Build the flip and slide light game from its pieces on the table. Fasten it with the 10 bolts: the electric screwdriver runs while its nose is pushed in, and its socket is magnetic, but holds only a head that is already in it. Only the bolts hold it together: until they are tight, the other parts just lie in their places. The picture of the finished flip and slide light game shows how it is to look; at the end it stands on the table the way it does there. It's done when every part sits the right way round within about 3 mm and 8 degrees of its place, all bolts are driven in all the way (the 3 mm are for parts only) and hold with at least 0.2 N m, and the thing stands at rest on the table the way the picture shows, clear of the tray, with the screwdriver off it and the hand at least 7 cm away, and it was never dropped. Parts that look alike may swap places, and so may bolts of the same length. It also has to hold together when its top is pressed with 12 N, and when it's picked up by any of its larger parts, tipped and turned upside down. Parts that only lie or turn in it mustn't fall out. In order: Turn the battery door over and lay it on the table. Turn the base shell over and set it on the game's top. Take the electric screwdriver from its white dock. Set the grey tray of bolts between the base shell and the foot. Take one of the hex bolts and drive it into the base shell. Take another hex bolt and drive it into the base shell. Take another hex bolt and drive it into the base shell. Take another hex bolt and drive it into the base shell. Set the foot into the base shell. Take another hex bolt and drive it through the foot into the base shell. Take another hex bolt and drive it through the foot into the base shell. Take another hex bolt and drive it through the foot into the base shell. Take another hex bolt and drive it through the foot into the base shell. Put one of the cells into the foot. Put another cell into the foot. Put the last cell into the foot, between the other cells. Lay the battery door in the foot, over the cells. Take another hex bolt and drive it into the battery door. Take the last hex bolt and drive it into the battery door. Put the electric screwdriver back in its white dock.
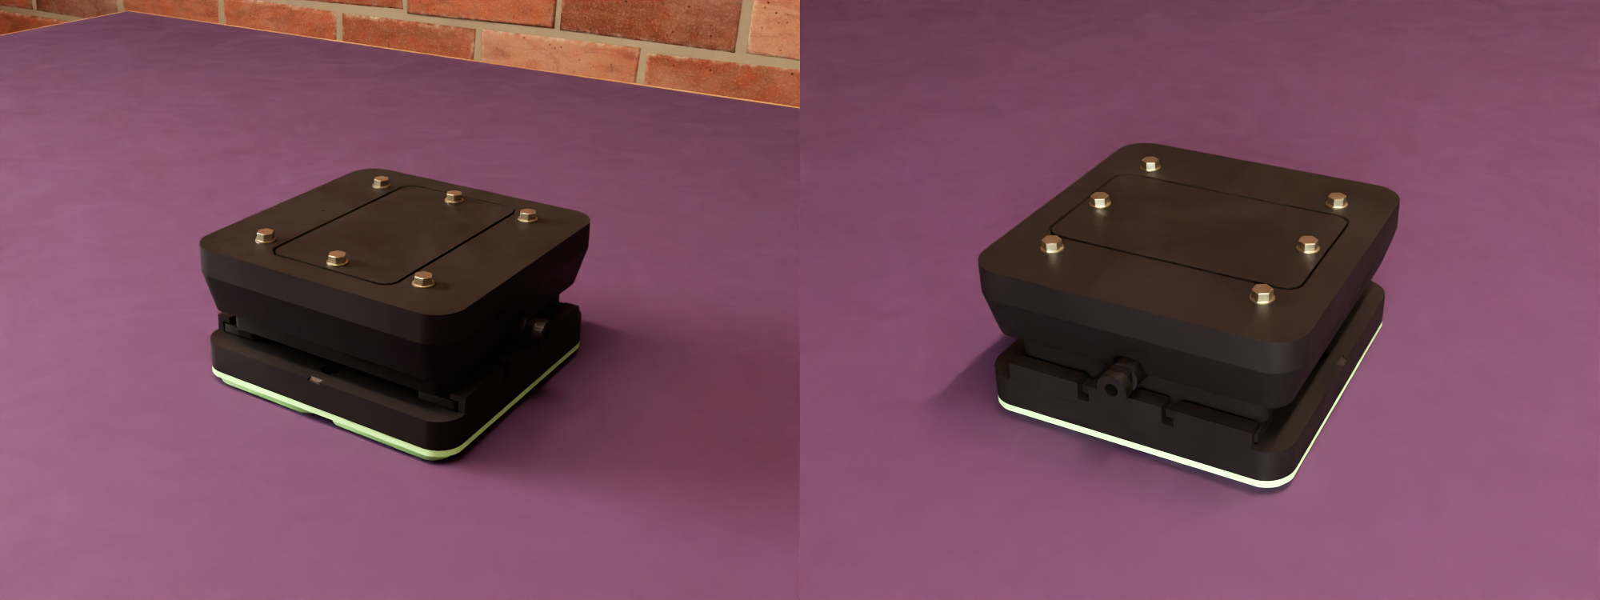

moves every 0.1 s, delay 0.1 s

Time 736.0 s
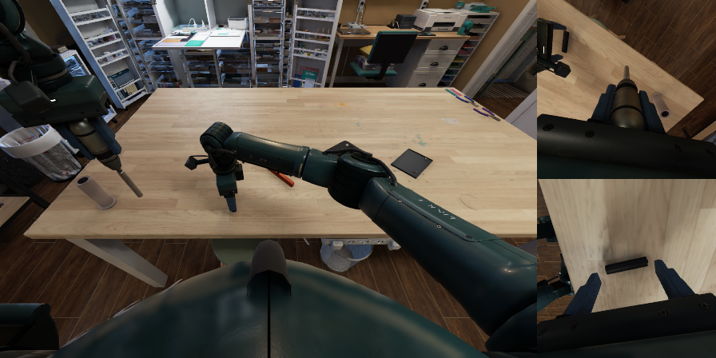C548 R473620341500600501481499598080e543564308 L423561322501600501406501467033e375529269 E500548

R500511500
R501508501500500500460
R501505500500500500460
R500502500500500500460
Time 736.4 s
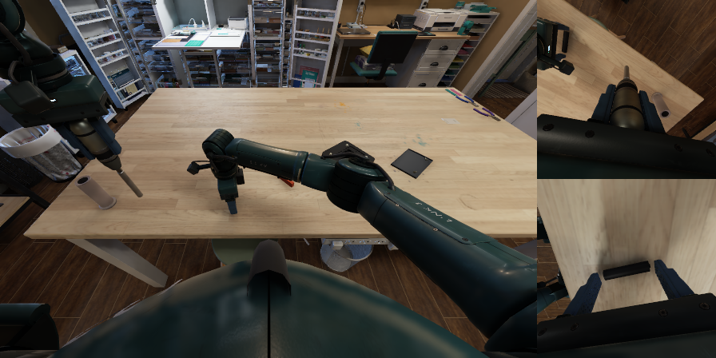C548 R474625341500600501481499598075e542566307 L423561322501600501406501467033e375529269 E500548

R500501500500500500460
R500500500500500500490
R500500500500500500490
R500500500500500500490
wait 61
R500497500
R499494500
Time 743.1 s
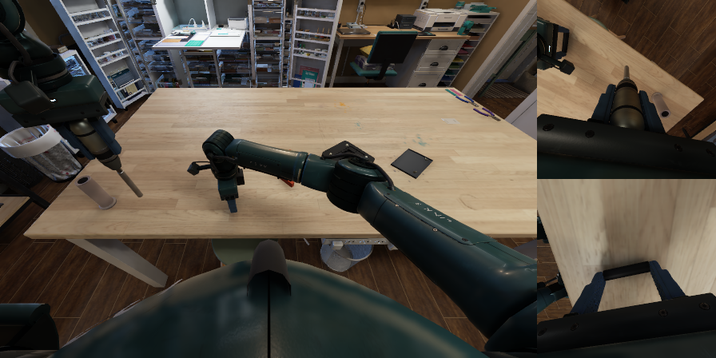C548 R474625341500600501481499598067e542566307 L423561322501600501406501467033e375529269 E500548

R500487500
R502481501500502500500e503496502
R508477503500508500500
R513479505500515500500
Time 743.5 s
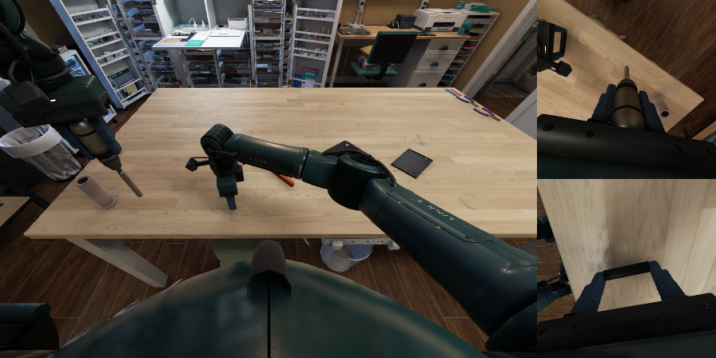C548 R474620341500600501482499598067e543565308 L423561322501600501406501467033e375529269 E500548

R519483507500525500500
R524487509500533500500
R529491511500536500500
R531494513500537500500
